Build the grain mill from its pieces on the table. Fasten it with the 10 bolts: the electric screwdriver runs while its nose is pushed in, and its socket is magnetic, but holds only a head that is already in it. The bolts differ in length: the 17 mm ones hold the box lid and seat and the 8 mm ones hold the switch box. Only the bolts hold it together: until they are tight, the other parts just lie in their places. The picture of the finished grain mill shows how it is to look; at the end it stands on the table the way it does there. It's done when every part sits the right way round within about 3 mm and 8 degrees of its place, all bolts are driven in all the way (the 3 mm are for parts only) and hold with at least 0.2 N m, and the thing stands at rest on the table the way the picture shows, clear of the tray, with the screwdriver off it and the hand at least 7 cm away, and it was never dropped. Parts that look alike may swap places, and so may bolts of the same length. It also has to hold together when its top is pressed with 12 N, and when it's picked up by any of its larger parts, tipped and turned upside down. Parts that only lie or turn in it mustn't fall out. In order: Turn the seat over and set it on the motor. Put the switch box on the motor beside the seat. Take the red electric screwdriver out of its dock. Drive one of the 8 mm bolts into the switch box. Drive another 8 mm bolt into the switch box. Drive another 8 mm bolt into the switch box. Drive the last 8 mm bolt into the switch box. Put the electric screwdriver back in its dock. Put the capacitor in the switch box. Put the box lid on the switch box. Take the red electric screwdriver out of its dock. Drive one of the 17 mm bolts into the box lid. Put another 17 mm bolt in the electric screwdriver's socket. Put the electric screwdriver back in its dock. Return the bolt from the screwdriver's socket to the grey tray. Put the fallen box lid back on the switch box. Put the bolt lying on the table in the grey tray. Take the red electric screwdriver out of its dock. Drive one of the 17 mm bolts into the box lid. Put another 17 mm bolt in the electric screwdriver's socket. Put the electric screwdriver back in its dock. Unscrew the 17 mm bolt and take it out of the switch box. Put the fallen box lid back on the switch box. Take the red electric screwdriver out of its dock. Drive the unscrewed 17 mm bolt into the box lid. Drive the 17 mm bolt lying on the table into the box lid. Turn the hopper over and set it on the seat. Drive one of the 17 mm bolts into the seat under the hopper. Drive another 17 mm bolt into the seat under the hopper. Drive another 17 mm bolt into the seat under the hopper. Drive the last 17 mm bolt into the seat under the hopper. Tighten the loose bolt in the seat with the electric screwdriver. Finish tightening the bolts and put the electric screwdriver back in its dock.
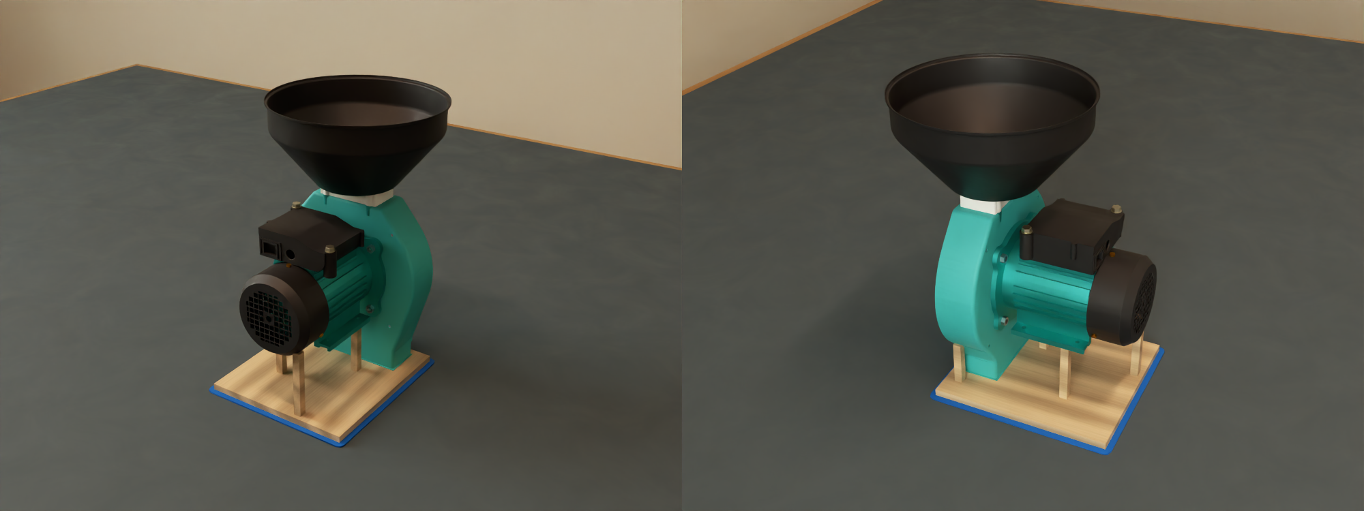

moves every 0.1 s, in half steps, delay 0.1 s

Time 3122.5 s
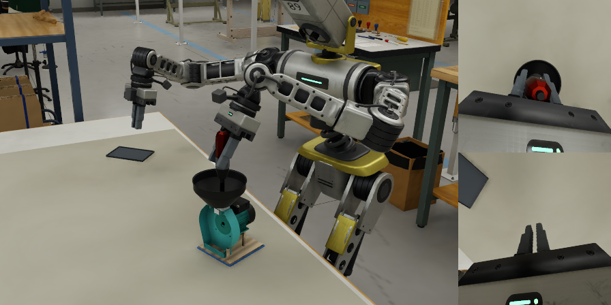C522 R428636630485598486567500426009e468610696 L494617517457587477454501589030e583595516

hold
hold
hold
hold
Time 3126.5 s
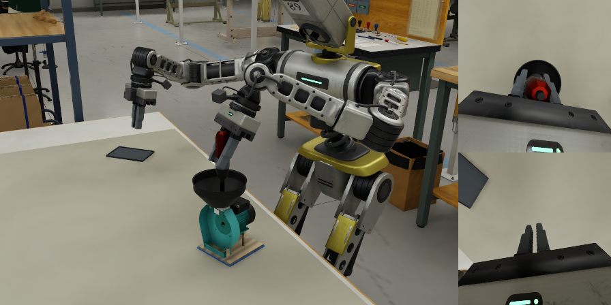C522 R428636630485598486567500426009e468610696 L494617517457587477454501589030e583595516

hold
hold
hold
hold
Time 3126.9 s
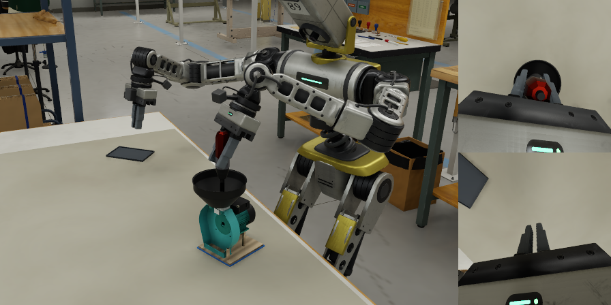C522 R428636630485598486567500426009e468610696 L494617517457587477454501589030e583595516

hold
hold
hold
hold
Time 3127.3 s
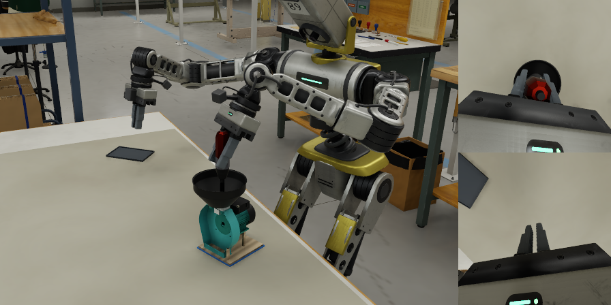C522 R428636630485598486567500426009e468610696 L494617517457587477454501589030e583595516

hold
hold
hold
hold
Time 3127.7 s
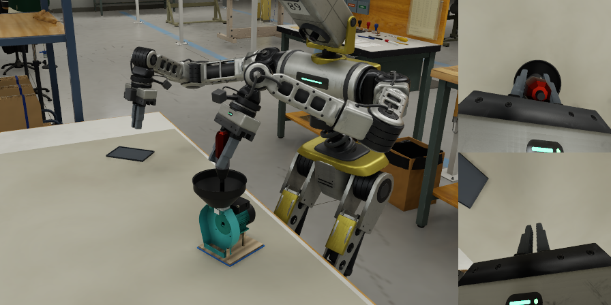C522 R428636630485598486567500426009e468610696 L494617517457587477454501589030e583595516

hold
hold
hold
hold
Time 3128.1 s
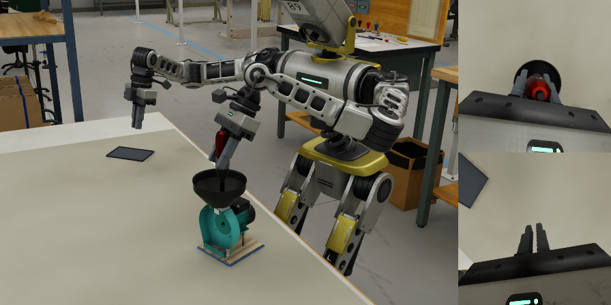C522 R428636630485598486567500426009e468610696 L494617517457587477454501589030e583595516

hold
hold
hold
hold
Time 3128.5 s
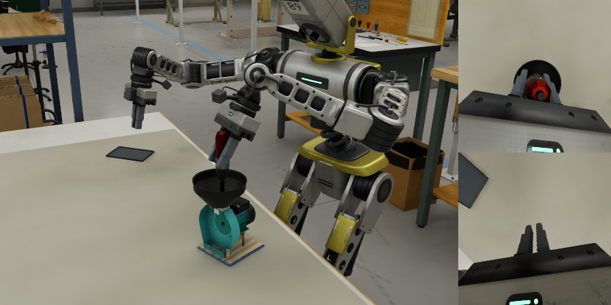C522 R428636630485598486567500426009e468610696 L494617517457587477454501589030e583595516

hold
hold
hold
hold
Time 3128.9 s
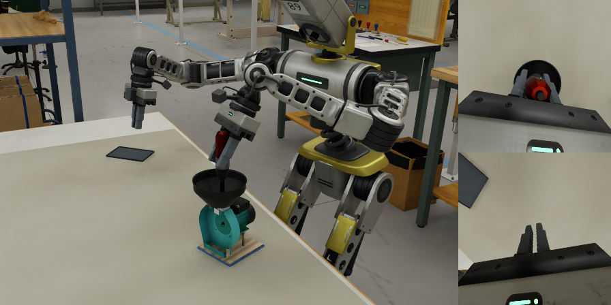C522 R428636630485598486567500426009e468610696 L494617517457587477454501589030e583595516

hold
hold
L498506500
L498502500
